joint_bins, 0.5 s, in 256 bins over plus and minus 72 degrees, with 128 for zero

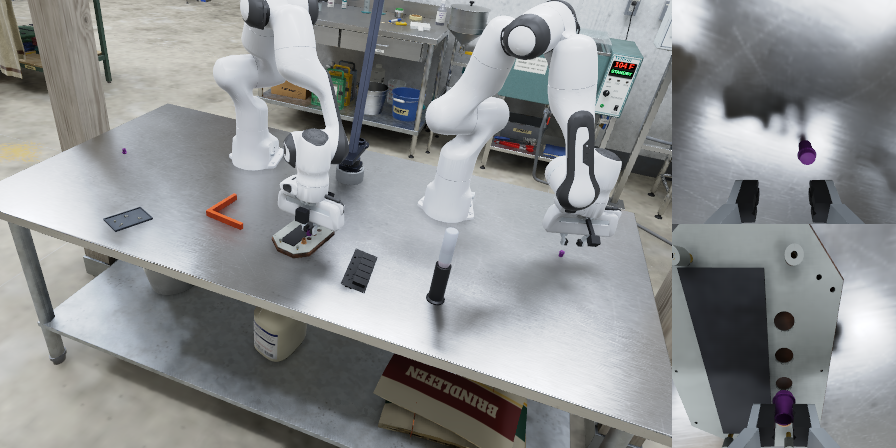R joints 52 28 -5 127 6 24 52, 436 32 50, 1 0 -100, 18 98 1, 11. L joints -37 17 -33 154 40 15 -87, 137 744 53, 0 0 -100, 35 -94 0, 34. Camera 1554 472 842, -80 -26 -54, -36 93 8

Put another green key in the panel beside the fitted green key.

128 130 128 127 128 126 128 1 117 135 146 127 147 121 116 109
